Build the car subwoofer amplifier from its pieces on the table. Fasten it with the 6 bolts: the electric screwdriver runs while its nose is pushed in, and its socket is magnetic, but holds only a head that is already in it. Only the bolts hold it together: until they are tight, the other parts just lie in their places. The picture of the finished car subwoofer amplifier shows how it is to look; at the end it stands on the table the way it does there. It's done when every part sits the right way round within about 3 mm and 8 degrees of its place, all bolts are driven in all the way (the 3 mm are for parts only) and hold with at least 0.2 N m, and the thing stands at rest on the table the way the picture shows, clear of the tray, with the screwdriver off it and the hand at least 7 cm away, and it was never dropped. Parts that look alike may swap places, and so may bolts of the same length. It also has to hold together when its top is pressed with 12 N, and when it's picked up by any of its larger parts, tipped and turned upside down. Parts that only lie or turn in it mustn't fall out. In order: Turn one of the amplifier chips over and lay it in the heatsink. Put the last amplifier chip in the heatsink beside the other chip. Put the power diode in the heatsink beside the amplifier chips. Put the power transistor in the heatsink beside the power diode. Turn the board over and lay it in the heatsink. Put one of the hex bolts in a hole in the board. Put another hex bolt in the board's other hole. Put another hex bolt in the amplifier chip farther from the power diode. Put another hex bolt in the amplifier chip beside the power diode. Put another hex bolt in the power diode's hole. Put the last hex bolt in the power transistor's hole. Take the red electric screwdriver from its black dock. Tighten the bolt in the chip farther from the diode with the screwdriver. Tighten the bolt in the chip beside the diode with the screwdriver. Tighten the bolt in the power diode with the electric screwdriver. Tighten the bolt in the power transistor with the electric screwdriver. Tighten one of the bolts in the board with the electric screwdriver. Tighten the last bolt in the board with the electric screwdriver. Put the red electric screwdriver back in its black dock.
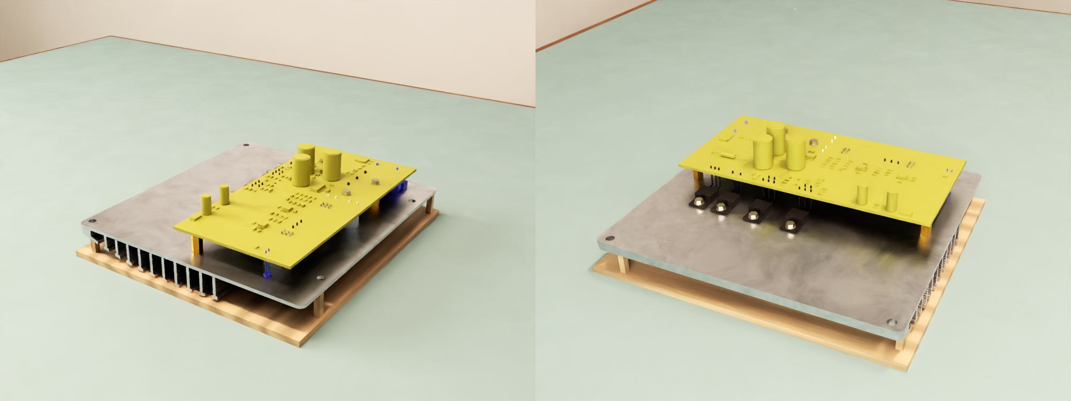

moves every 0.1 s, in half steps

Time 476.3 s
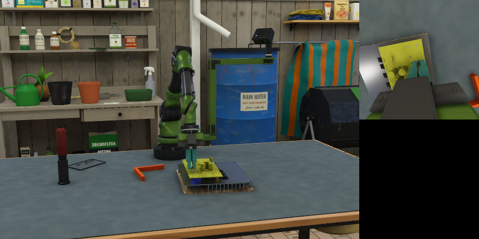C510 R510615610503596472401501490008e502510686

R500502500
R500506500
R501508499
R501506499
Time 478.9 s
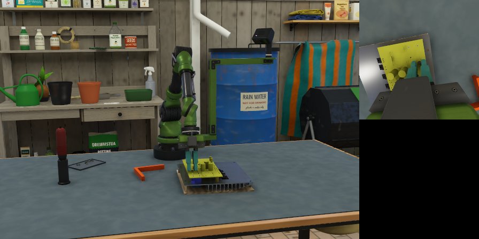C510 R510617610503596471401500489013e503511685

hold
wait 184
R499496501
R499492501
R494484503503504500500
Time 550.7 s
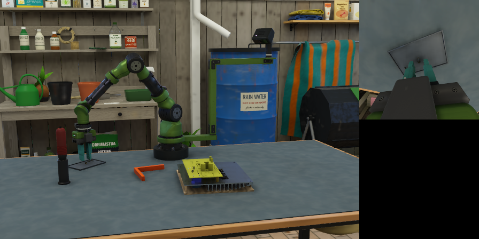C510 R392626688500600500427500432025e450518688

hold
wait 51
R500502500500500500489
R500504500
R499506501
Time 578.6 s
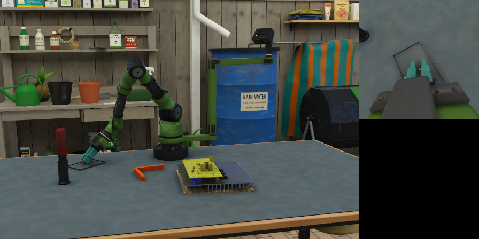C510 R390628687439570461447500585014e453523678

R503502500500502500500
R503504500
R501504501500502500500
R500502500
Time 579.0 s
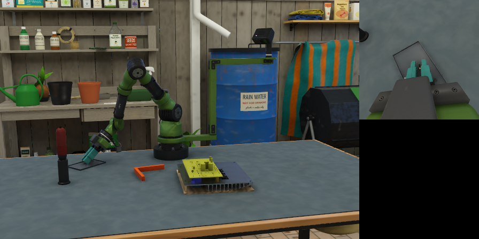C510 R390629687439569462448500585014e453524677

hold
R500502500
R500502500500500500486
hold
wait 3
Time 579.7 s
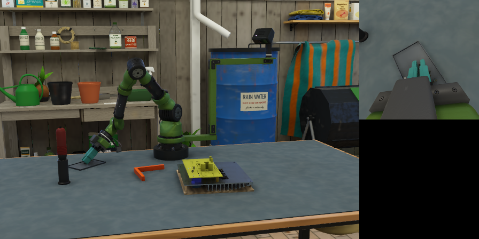C510 R390629687438569462448500585008e453524677

hold
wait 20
R501496499
R501490499
R501476499501496499500
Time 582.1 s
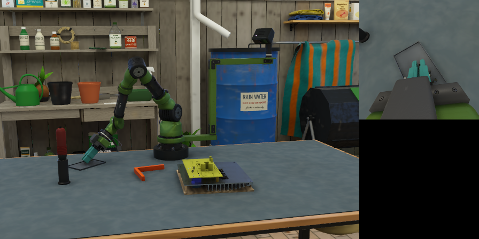C510 R390627687439570462448500585008e454523677

R503464497501492499500
R507454493504484496500
R511450486504478493500
R520452477506472491500
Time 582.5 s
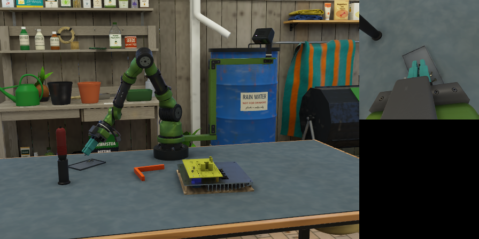C510 R392617685447573457437500577008e461513687

R530456470508468491500
R537460460508466491500
R541464456510466490500
R546470456511466491500
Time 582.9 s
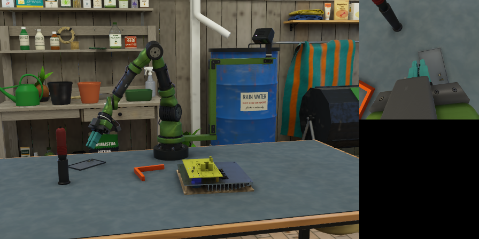C510 R401609676464579451419500559008e471505699

R551476454510466493500
R555480453511466494500
R559480452511464494500
R565482449511464494500
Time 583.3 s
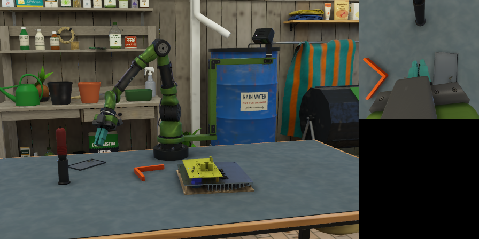C510 R413604666480585451407499536008e478502708

R569484447511466494500
R568484449513466496500
R568486449514466497500
R572492453514466497500
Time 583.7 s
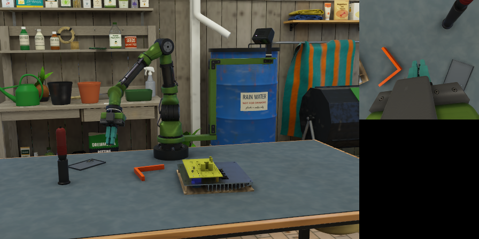C510 R428601654494590457401499511008e481501713

R578496456513466499500
R580496456513464499500
R583494453513464499500
R585496454513466501500
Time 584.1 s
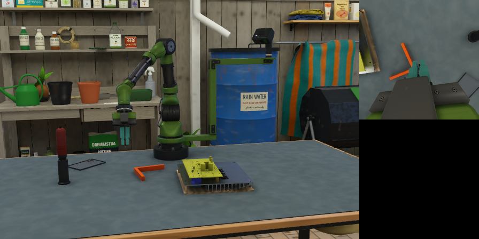C510 R446600645505594466401500485008e483501713

R586500456511466503500
R587500460511466503500
R590498463511466503500
R590496466513466504500
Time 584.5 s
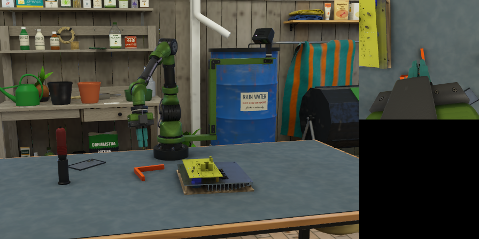C510 R465600636510597477408500460008e486501709

R589500467511466506500
R586504470511466506500
R585506471511466506500
R585508474510466507500
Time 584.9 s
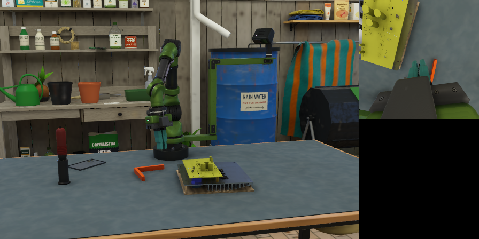C510 R484601629509599488422500438008e491503702

R586510476509466508500
R583510478509466508500
R583508481509466508500
R585510483507466510500
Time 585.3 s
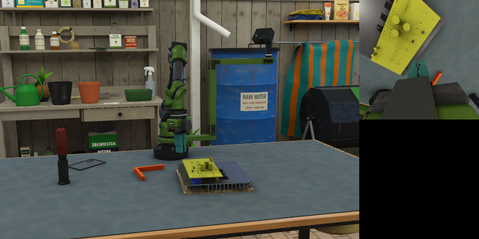C510 R503603625504600497441500420008e498506695

R585514483507466510500
R582514485507466510500
R578512490504466510500
R575512493503466511500
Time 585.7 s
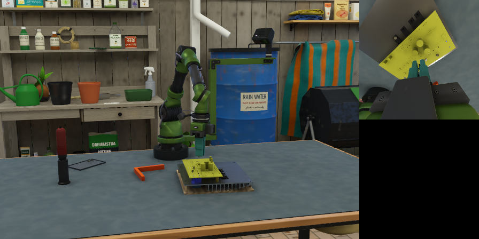C510 R520605622496600501463500407008e507510688

R575512493504466513500
R569514495503466511500
R562518497503466511500e545526488
R555524498501466513500
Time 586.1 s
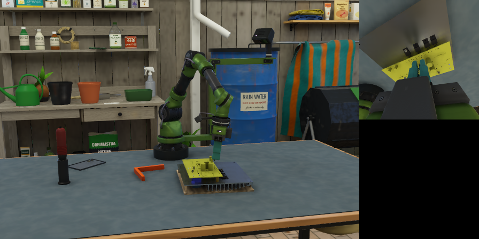C510 R535609621486599502488500401008e516516684

R548528500500468511500
R535532498499472510500
R523532500500478508500
R513530501500486506500
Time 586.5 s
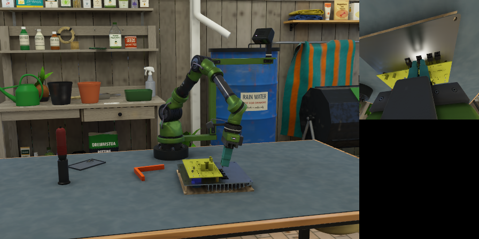C510 R542616621479598498508500400008e523521682

R507528501500492503500
R503522500
R503514500500498500500
hold
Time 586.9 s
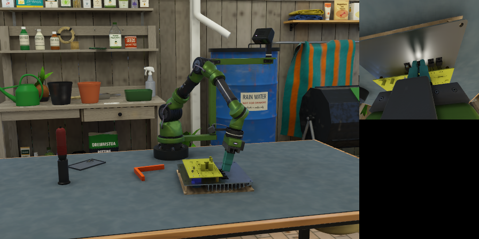C510 R542620621478598498511500401008e525523681

hold
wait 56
R499502501
R500504500501500499500
R501506499
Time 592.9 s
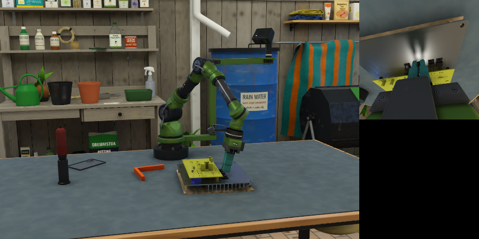C510 R542620621478598498511500401008e525523681

R500506500
R499506501499500499500
hold
R500504500
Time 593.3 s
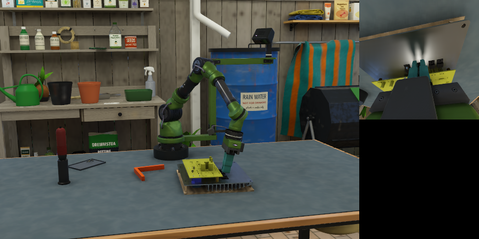C510 R542621621479598498511500401008e525523681

hold
hold
R500500500
hold
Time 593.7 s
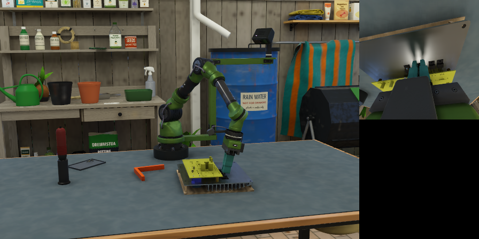C510 R542622621479598498511500401008e525523681

hold
hold
hold
hold
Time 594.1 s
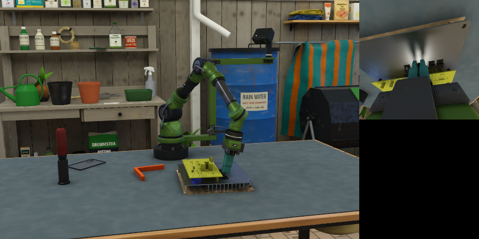C510 R542622621479598498511500401008e525523681

hold
hold
hold
hold
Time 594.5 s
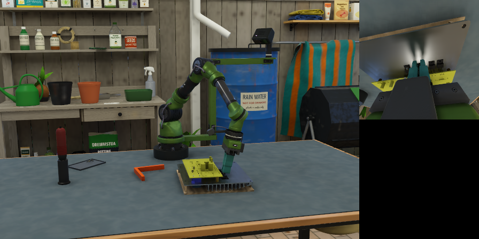C510 R542622621479598498511500401008e525523681

hold
R500500500501500501500
R500500500500500506500
R500500500497500511500
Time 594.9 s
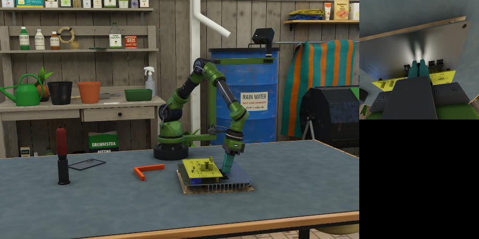C510 R542622621476597498511500401008e525524680

R501502501497500517500
R501502501499500521500
R500502500499500524500
R500502500497500523500
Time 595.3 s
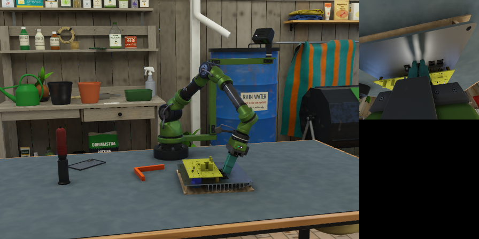C510 R543622621463593496511500401008e532528681

R500502500497500517500
R500502500499500510500
hold
R500502500500500500515
R500502500500500500505
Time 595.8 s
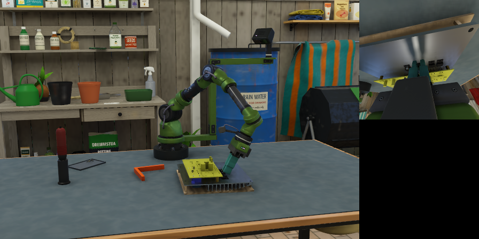C510 R543622621455589495510500401008e535531682

hold
hold
hold
hold
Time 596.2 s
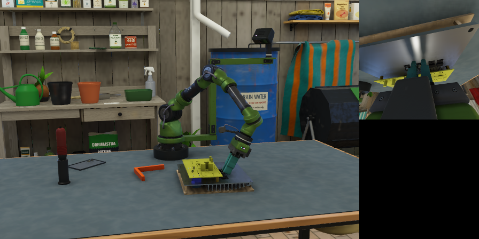C510 R543622621455589495510500401013e535531682

hold
hold
hold
hold
